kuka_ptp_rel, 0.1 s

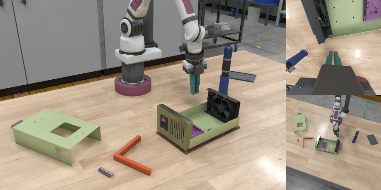R joints -12 26 121 7 44 -4, 304 114 88, -11 18 -98, -19 -97 -15, 6. Camera 1120 -579 583, -78 44 -44, 49 87 0

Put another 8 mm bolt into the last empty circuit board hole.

PTP_REL {A1 1.43, A2 0.04, A3 -1.17, A4 -3.80, A5 -0.78, A6 -0.44}
GRIP(0.2)
